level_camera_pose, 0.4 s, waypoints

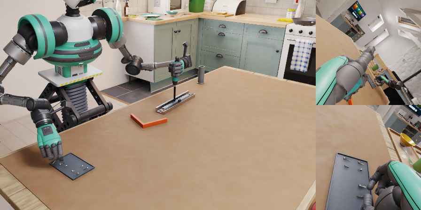R -354 633 917, 15 99 -6, 46 -12 -88, 1, tips 17 35 106, 18 59 108, 6 43 74, -10 41 66, -22 39 60. L 41 433 1465, -90 -3 -43, -44 3 90, 0, tips 65 -95 79, 22 -47 82, 5 -45 82, -11 -39 80, -29 -51 78. Base. Camera 658, 0 41 91, 100 -1 0
R412658479515599494546488412001t500500500i500500500m500500500r500500500l500500500 L510608616410497457456503590000t500500500i500500500m500500500r500500500l500500500 B500500500

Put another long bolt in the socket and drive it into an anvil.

Rt501499500r500500499 L511597616410497457457503590000t499500500i500500497m500500496r500499496l500500499
